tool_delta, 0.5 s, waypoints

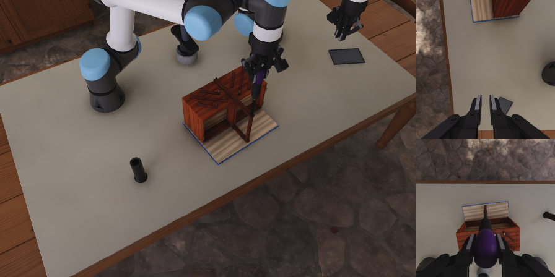R 156 736 723, 0 100 0, -87 0 -50, 34. L 480 796 980, 0 100 1, -49 0 87, 14. Camera 1119, 0 83 55, 100 0 0

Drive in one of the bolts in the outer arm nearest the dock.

R498503489500499500490 L500500500
